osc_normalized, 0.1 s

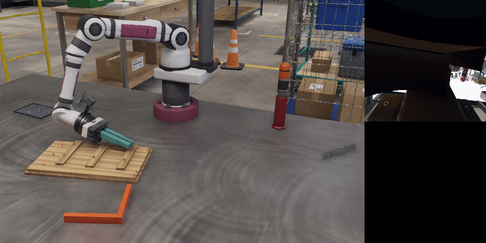R 352 13 802, 0 97 -23, -100 -1 -7, 6. Camera 1176 582 1318, -82 -39 -41, -42 91 -1

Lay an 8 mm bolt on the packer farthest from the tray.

[-0.002, 0.003, -0.005, 0.000, 0.000, 0.000, 1.00]
